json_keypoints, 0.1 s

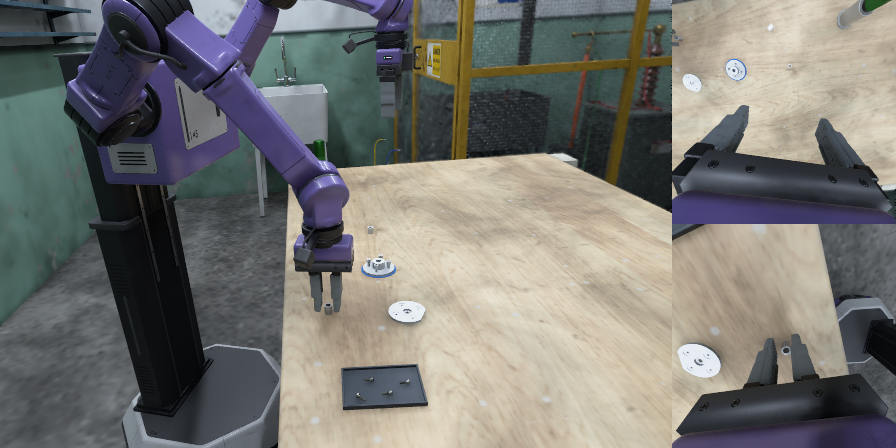R 481 -297 29, 0 0 -100, -99 -12 0, 22. L 549 62 308, 0 1 -100, 0 100 1, 94. Camera 683 -969 469, -24 89 -38, 97 24 -5
{"right": {"points": [481.7, -297.4, 149.1, 502.3, -294.7, 29.1, 460.3, -299.6, 29.2]}, "left": {"points": [549.4, 61.6, 428.4, 549.4, 119.2, 308.7, 549.3, 5.2, 308.1]}}

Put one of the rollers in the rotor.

{"right": {"points": [480.7, -296.6, 139.9, 501.5, -294.0, 19.9, 459.5, -298.9, 20.0]}, "left": {"points": [549.3, 61.8, 428.4, 549.2, 119.4, 308.7, 549.1, 5.4, 308.1]}}
